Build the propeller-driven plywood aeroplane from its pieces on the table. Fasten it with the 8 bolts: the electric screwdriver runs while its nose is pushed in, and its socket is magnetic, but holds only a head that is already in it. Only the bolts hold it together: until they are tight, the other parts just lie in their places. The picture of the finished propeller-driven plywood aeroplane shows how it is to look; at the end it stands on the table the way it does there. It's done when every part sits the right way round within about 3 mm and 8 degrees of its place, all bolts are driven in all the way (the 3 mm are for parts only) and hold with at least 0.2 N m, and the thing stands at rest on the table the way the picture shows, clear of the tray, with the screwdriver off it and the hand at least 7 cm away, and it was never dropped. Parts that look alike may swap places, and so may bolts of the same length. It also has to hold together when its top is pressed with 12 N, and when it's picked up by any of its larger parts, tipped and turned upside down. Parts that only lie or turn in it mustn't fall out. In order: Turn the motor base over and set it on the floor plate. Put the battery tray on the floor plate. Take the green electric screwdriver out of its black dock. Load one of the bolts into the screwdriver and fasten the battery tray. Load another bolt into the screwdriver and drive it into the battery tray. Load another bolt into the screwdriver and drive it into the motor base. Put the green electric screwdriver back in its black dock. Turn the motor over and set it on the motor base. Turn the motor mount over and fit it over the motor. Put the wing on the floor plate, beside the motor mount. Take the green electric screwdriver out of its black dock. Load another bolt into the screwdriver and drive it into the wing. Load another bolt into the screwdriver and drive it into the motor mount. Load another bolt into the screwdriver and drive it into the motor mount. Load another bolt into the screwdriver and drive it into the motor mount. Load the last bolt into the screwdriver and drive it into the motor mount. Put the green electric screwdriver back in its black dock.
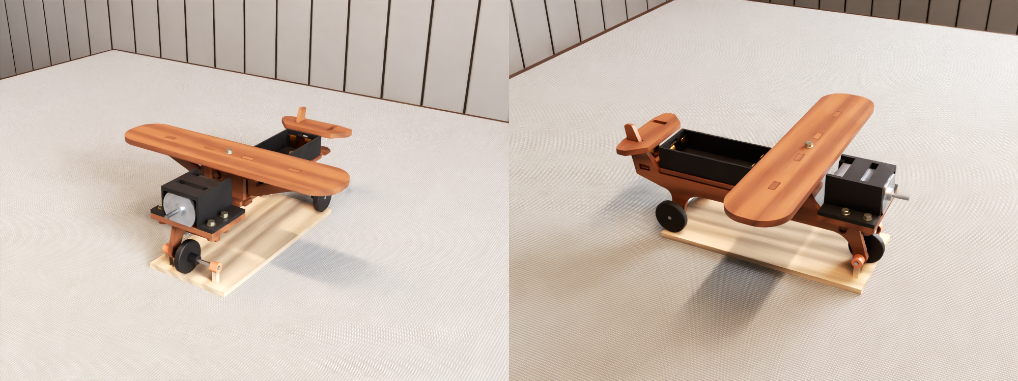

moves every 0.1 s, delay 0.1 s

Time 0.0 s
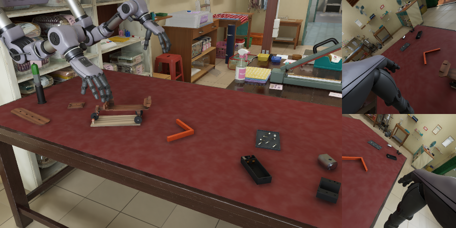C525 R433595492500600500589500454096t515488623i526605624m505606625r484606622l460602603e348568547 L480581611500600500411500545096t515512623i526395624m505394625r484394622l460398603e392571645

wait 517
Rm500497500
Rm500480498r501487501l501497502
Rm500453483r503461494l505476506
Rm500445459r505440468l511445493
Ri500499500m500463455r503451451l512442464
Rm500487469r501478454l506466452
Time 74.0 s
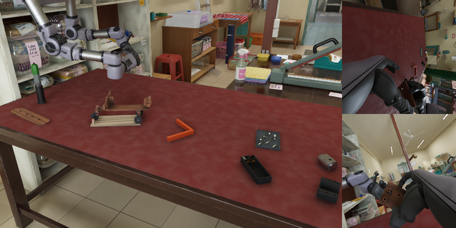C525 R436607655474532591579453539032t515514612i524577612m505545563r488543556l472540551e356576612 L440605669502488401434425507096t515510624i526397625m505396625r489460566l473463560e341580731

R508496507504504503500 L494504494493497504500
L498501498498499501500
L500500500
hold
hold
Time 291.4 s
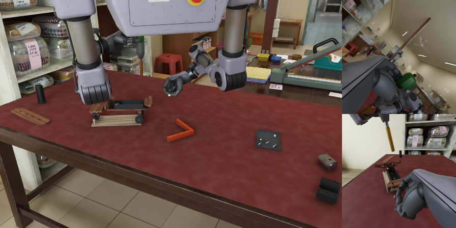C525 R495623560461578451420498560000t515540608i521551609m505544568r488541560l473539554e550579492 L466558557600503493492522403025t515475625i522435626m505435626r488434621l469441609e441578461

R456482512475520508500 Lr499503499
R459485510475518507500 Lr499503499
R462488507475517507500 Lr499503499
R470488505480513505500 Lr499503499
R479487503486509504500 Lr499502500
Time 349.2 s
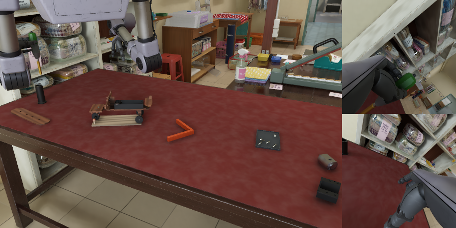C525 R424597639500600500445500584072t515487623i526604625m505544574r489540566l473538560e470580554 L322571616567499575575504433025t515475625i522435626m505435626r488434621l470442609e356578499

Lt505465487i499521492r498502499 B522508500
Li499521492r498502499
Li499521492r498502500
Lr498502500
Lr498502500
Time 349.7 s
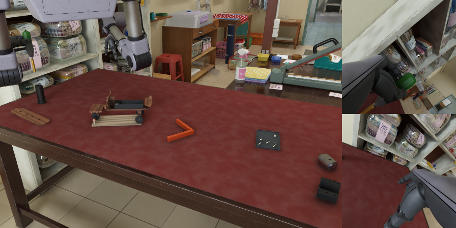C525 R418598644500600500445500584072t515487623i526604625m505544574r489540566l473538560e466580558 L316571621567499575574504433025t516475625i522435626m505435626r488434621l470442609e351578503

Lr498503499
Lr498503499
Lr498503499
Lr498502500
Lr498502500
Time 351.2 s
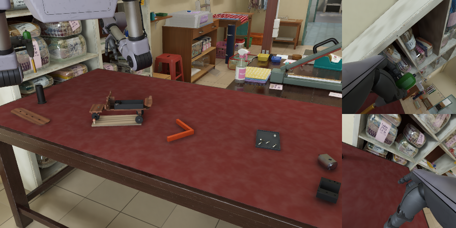C525 R418597644500600500445500584072t515487623i526604625m505544574r489540566l473538560e466580558 L316572621567499575575504433025t516475625i522435626m505435626r488434622l470442609e351578503

L501525502r498503499
L501530501500501500500r498503499
L500528501r498503499
L500523501r498502499
L500512501t504465487r498502500l501501500
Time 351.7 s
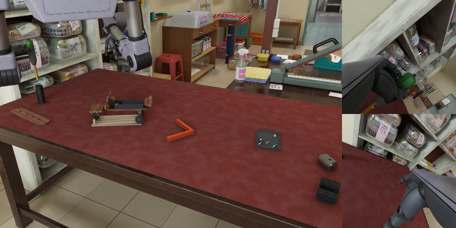C525 R418598644500600500445500584072t515487623i526604625m505544574r489540566l473538560e466580558 L317584621567499574574504433025t516475625i522435626m505435626r488434621l470442609e349578503

L500505501r498502500l501501500
Lr498502500l501501500
Lr498503499l501500500
Lr498503499l501500500
Lt505465487r498503499l501500500
Lr498503499l501500500
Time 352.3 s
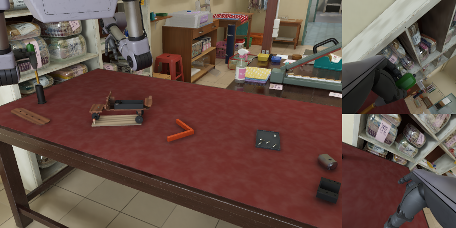C525 R418597644500600500445500584072t515487623i526604625m505544574r489540566l473538560e466580558 L317587622567499574574504433025t515475625i522435626m505435626r488434621l470442609e348578503

Lr498502500l501500500
Lr498502500l501500500
Lr498503499l501500500
Li499520493r498503499l501500499
Lr498503499l501500499
Lr498502500l501501500
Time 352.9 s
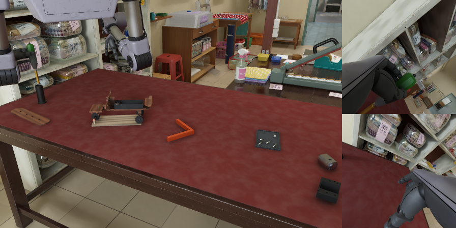C525 R418597644500600500445500584072t515487623i526604625m505544574r489540566l473538560e466580558 L317587622567499574574504433025t515475625i522435626m505435626r488434621l470442609e348578503

Lr498502500l501501500
L500504500r498503499l501501500
L500512500500500501500r498503499l501501500
L500522500r498503499l501501500
L499529500r498502499l501500500
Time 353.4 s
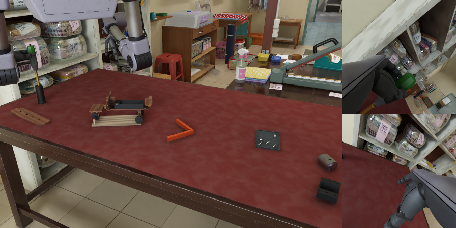C525 R418598644500600500445500584072t515487623i526604625m505544574r489540566l473538560e466580558 L317592622567500574574504433025t515475625i522435626m505435626r488434621l470442609e347577504

L499532500r498502499l501500500
L499533500r498502500l501500500
L500530500r498502500l501500500
L500526499r498502500l501500500
L500516500r498503499l501500500
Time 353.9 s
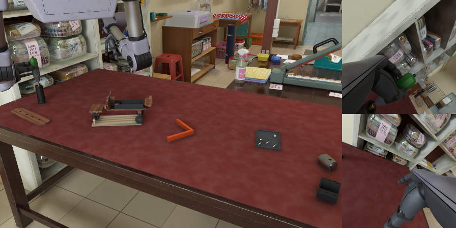C525 R418597644500600500445500584072t515487623i526604625m505544574r489540566l473538560e466580558 L317606622567499574574505433025t515475625i522435626m505435626r487433622l470442609e343576507

L500508500r498503499l501500500
Lt506465487r498503499l501500500
L500500500499500501500r498502500l501500500
Lr498502500l501500500
Lt505465487r498502500l501500500
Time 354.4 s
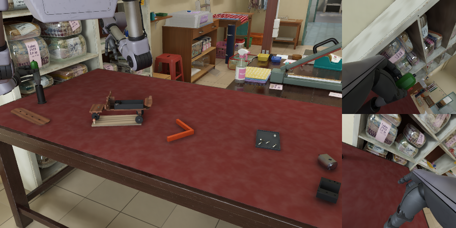C525 R418598644500600500445500584072t515487623i526604625m505544574r489540566l473538560e466580558 L317610621567501574574505433025t516475625i522435626m505435626r488434622l470442609e341575509

Lr498503499l501500500
Lr498503499l501500500
Lr498503499l501500500
Lr498502500l501500500
Lr498502500l501500500
Lr498503499l501500500
Lr498503499l501500500
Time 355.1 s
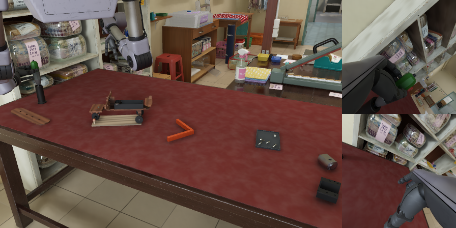C525 R418597644500600500445500584072t515487623i526604625m505544574r489540566l473538560e466580558 L317610621567501574574505433025t515475625i522435626m505435626r488434622l470442609e341575509

L499501501r498503499l501500500
L499502501r498502500l501500500
L499503500r498502500l501500500
L500503500r498503499l501500500
L500504500r498503499l501500500
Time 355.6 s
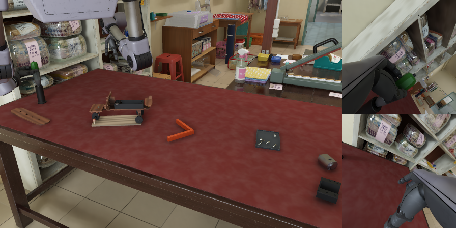C525 R418597644500600500445500584072t515487623i526604625m505544574r489540566l473538560e466580558 L317611621567501574574505433025t515475625i522435626m505435626r488434622l470442610e340574510

L500503501m499510496r498503499l501500500
L499504500m499510496r498502499l501500500
L499504500m499510496r498502499l501500499
L499504500m499510496r498502500l501500499
L500503500r498502500l501500500
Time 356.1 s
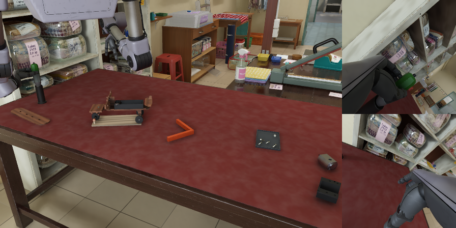C525 R418597644500600500445500584072t515487623i526604625m505544574r489540566l473538560e466580558 L317613622567501574574505433025t515475625i522435626m505435626r488434621l470442609e339573511

L500503500m499511496r498502499
L500503500r498503499
L500499500t504465487i499521492r498502500l501500500
Li499521492r498502500l501500500
Lr498502499l500499500
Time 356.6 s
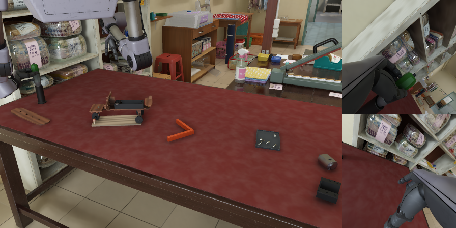C525 R418598644500600500445500584072t515487623i526604625m505544574r489540566l473538560e466580558 L317613621567501574574505433025t515475625i522435626m505435626r488434622l470442609e339573511

Lr498503499l501500500
Lr498503499l500499500
Lr498502500
Lr498502500
Lr498502499l500501500
Lr498503499
Lr498503499
Lr498502500l502500500
Lr498502500l502500500
Lr498502500l502500500
Lr498503499l502500500
Lr498503499l502500500
Lr498503499l502500500
Lr498502500l501500500
Lr498502500l501500499
Lr498502500l501500499
Lr498503499
Lr498503499
Lr498503499
Lr498503499
Lr498503499
Lr498502499
Lr498502500
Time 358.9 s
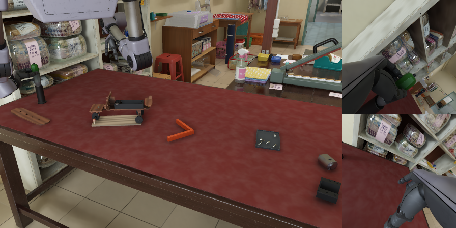C525 R418597644500600500445500584072t515487623i526604625m505544574r489540566l473538560e466580558 L317613622567501574574505433025t515475625i522435626m505435626r488434622l470442609e339573512

Lr498502500
Lr498502500
Lr498503499
Lr498503499
Lr498503499
Lr498502499
Lm499511495r498502500
Lr498502500
Lr498502500
Lr498503499
Lr498503499
Lr498503499
Lr498502499
Lr498502500
Lr498502500
Lr498502500
Lr498503499
Lr498503499
Lr498503499
Lr498502499
Rm500500502 Lr498502500
Rm500502518 Lr498502500
Rm500519538 Lr498502500
Ri500502499m500551545 Lr498503499
Rm500553530 Lr498503499
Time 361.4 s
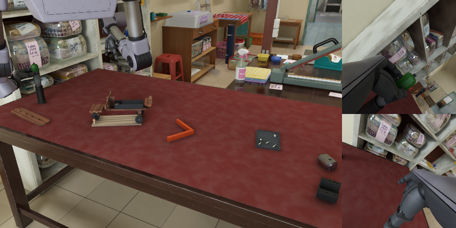C525 R418597644500600500445500584073t515487623i526604625m505547596r489540566l473538560e466580558 L317613622567501574574505433025t515475625i522435626m505435625r488434622l470442609e339573512

Rm500538510 Lr498503499
Rm500519500 Lr498502499
Lr498502500
Lr498502500
Rm500501500 Lr498502500
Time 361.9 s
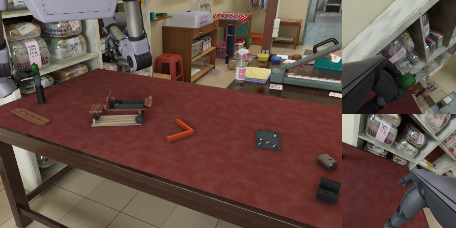C525 R418597644500600500445500584096t515487623i526602625m505605625r489540566l473538560e466580558 L317613622567501574574505433025t515475625i522435626m505435625r488434621l470442609e339573512

Lr498503499
Lr498503499
Lr498503499
Lr498502499
L500500500t503474492i499515495m499508497r499502500
Lt501492499i500504499m500502499r500501500
Lt500501500i500499500m500499500r500499500
Ll500499500
Li500499500m500499500r500499500l500498500
Lt500500499m500499500r500499500
Lt500502500i500497500m500497500r500496500l499496500
Lt500505499i501493499m500494499r499493500l498492501
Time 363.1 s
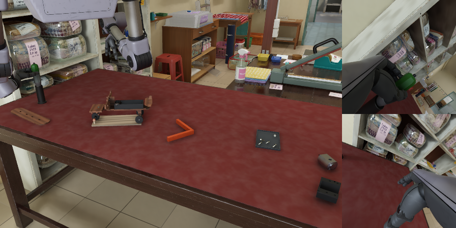C525 R418597644500600500445500584096t515487623i526602625m505607625r489540566l473538560e466580558 L317613622567501574574505433030t515478625i522433626m505433626r487433621l469441609e339573512

Lt500506500i501491500m500491500r499490500l497487501
Lt500507500i501491500m500490500r499489500l497485500
Lt500507500i501491500m500490500r499489500l497488500
Lt500509500i501490500m500489500r499489500l497487500
Lt500507500i501492500l498490500
